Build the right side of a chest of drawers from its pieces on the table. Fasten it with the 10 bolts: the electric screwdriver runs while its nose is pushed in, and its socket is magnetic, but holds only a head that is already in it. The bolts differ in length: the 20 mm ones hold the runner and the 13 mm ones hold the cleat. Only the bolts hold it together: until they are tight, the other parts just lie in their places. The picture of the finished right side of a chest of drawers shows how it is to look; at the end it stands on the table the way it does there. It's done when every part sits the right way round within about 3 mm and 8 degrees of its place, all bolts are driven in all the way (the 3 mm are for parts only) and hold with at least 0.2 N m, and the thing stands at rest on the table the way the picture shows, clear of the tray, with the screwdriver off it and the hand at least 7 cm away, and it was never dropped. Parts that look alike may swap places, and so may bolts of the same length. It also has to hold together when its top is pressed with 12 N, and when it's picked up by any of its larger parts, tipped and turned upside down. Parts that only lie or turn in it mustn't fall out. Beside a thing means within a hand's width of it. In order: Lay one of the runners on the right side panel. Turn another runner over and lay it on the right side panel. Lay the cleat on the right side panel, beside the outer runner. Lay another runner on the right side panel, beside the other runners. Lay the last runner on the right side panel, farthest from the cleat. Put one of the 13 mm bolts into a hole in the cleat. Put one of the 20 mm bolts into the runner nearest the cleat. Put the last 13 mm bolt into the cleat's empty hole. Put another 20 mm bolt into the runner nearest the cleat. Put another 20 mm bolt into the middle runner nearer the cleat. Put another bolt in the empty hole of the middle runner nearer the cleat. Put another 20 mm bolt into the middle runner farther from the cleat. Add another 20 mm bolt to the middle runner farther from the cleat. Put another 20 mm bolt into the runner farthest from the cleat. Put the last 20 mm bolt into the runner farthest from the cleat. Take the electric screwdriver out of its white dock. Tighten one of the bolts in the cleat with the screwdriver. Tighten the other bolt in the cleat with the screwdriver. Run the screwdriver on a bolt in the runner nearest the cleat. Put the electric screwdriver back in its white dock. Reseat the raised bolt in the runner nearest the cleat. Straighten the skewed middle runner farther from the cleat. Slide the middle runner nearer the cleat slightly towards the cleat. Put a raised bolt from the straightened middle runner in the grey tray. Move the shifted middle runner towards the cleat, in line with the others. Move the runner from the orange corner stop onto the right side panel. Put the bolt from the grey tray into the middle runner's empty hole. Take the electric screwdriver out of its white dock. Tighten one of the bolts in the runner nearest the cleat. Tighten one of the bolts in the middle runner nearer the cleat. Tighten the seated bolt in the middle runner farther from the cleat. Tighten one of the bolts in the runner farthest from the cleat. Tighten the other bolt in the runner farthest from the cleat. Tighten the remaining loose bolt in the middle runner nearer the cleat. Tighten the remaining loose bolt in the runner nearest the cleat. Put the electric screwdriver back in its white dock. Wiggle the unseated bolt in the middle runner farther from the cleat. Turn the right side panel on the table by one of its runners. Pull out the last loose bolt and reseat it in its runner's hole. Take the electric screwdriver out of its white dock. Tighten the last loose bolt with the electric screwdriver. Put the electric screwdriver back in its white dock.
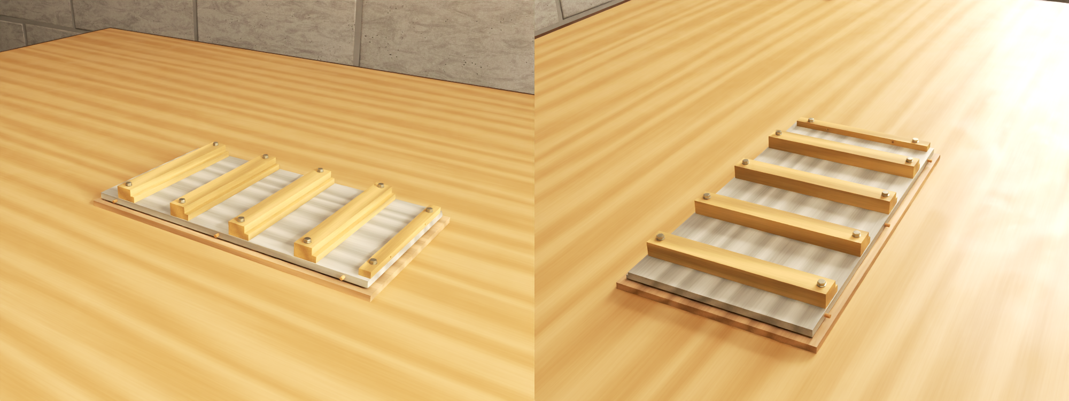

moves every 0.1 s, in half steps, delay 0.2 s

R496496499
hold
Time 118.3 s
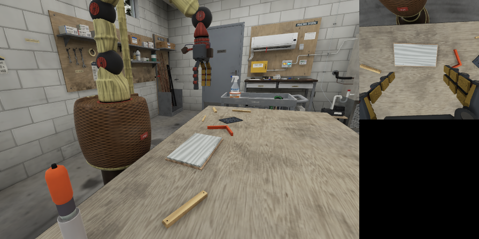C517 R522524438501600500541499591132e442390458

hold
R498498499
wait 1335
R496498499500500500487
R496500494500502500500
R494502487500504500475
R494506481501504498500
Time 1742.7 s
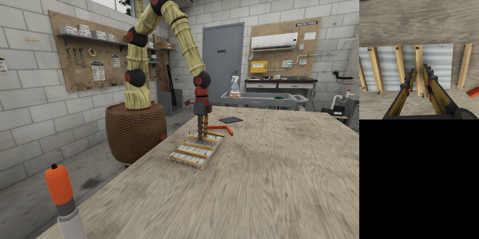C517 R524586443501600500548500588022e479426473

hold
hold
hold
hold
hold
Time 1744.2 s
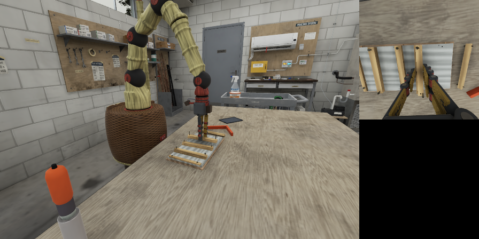C517 R524586443501600500548500588022e479426473

hold
hold
hold
hold
hold
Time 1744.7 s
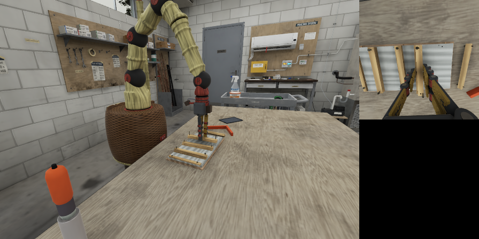C517 R524586443501600500548500588022e479426473

hold
hold
hold
hold
hold
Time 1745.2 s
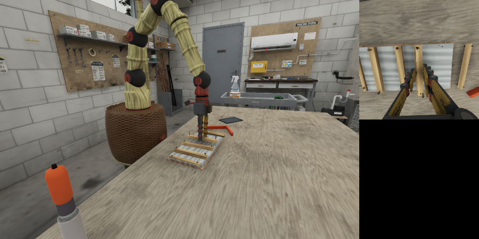C517 R524586443501600500548500588022e479426473

hold
hold
hold
hold
hold
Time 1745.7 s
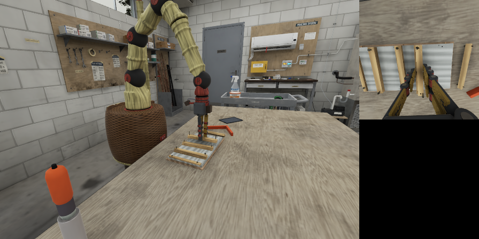C517 R524586443501600500548500588022e479426473

R497500501
R497506501
R497512501
R499516502
R499514502499500497500
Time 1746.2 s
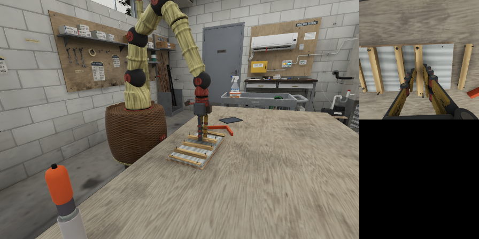C517 R523587443501600500548500588022e480427473

R499508502
R497502501
hold
hold
hold
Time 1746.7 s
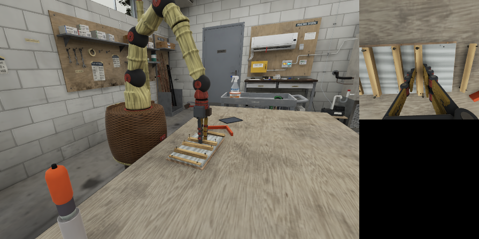C517 R524590444502600499548500588022e481429472

hold
hold
hold
hold
hold
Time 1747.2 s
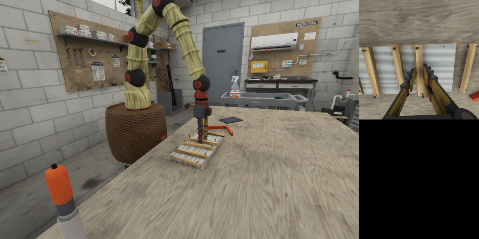C517 R524590444502600499548500588022e481429472

hold
hold
hold
hold
hold
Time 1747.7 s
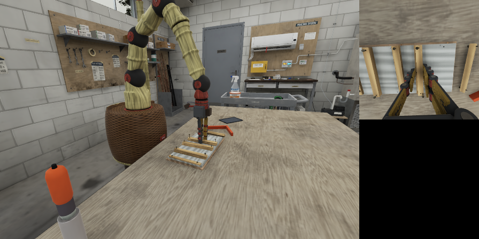C517 R524590444502600499548500588022e481429472

hold
hold
hold
hold
hold
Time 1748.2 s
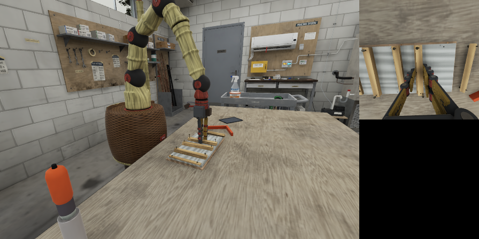C517 R524590444502600499548500588022e481429472

hold
hold
hold
hold
hold
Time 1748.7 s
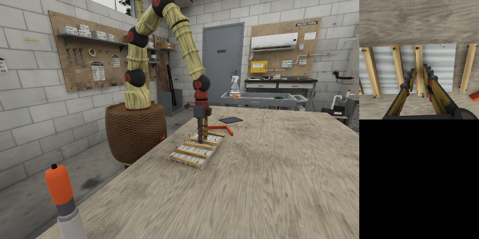C517 R524590444502600499548500588022e481429472

hold
hold
hold
hold
hold
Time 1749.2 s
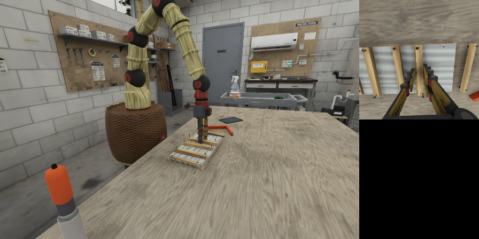C517 R524590444502600499548500588022e481429472

hold
hold
hold
hold
hold
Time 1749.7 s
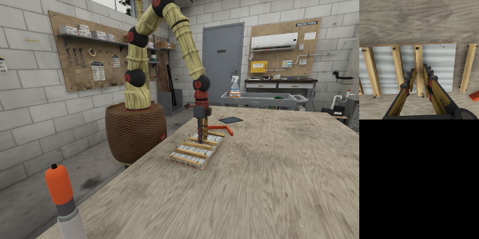C517 R524590444502600499548500588022e481429472

hold
hold
hold
hold
hold
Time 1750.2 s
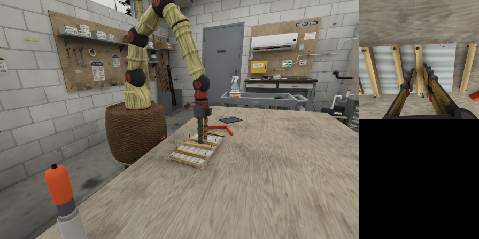C517 R524590444502600499548500588022e481429472

hold
hold
hold
hold
hold
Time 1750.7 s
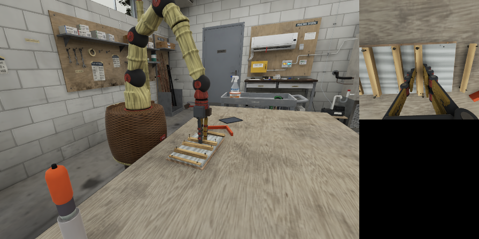C517 R524590444502600499548500588022e481429472

hold
hold
hold
hold
hold
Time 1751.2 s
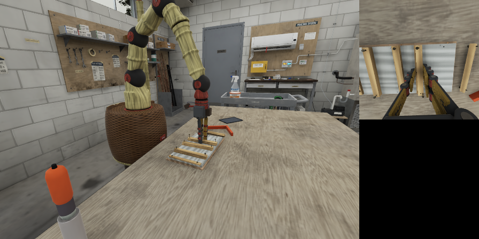C517 R524590444502600499548500588022e481429472

hold
hold
hold
hold
hold
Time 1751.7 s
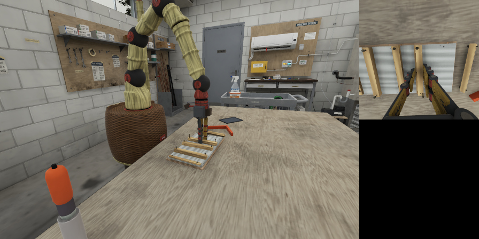C517 R524590444502600499548500588022e481429472

hold
hold
hold
hold
hold
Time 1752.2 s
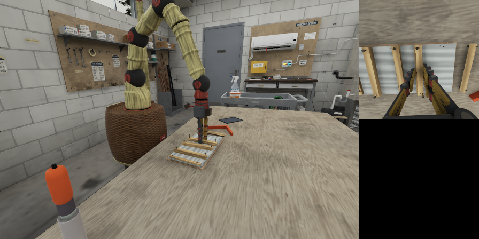C517 R524590444502600499548500588022e481429472

hold
hold
hold
hold
hold
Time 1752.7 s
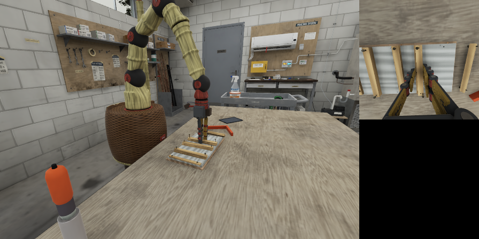C517 R524590444502600499548500588022e481429472

hold
hold
hold
hold
hold
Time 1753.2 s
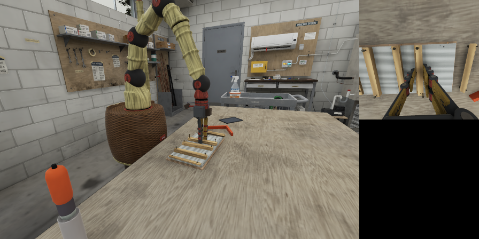C517 R524590444502600499548500588022e481429472

hold
hold
hold
hold
hold
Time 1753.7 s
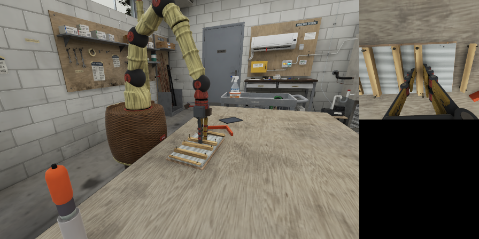C517 R524590444502600499548500588022e481429472

hold
hold
hold
hold
hold
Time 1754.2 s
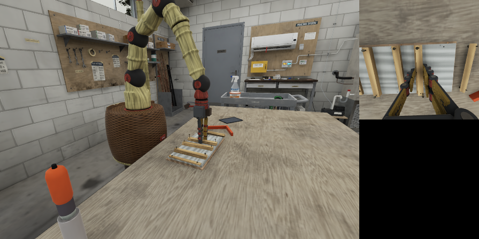C517 R524590444502600499548500588022e481429472

hold
hold
R497500501500500500514
R497500501500500500513
hold
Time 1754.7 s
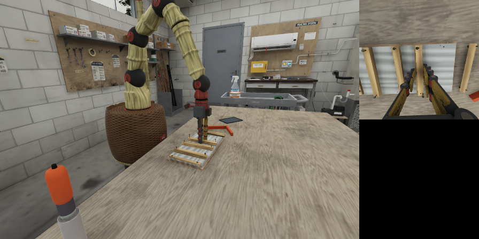C517 R524590444502600499548500588022e481429472

hold
hold
hold
hold
R498492499
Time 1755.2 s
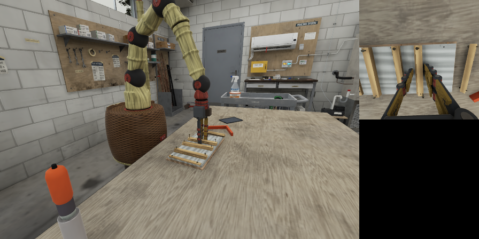C517 R524590444502600499548500588035e481429472

R498484499
R497470497
R495462492500500500505
R487460478
R479466464502498501500
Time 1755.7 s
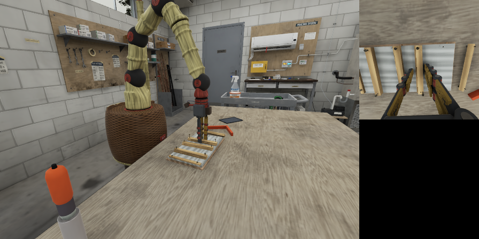C517 R523587443502600499548500588035e479427473

R474474451
R475482448500498500505
R479492460499498502497
R486496475499498502500
R494498489
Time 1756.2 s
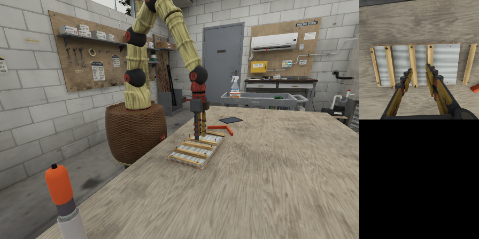C517 R519580434502600500547499588040e473423471

hold
hold
hold
hold
hold
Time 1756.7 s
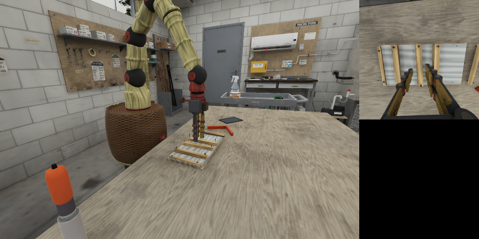C517 R517580430501600500546499589037e472424469

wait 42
R497500501
R497506501
R496516500
R496526500500498500500
R497532503
R497530503
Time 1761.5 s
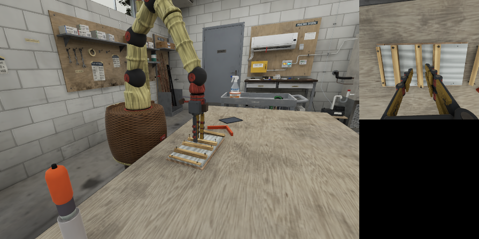C517 R517582430501600500546499589037e473425468

R497524503
R497514503
R497504501
R500498500
hold
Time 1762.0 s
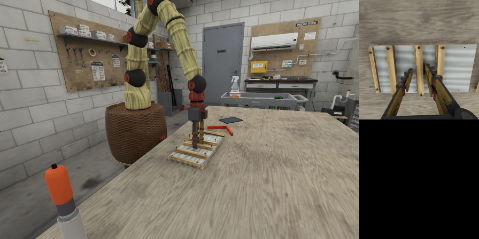C517 R516589431501600500545499589037e477429465

R499498502500500500481
hold
hold
hold
hold
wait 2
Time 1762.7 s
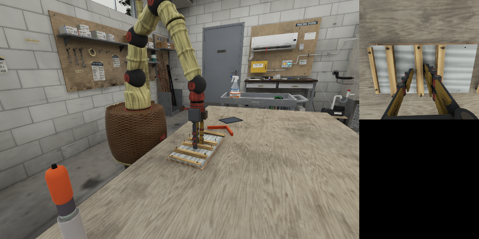C517 R516590431501600500545499589030e477429465

hold
R498496499500500500494
hold
hold
hold
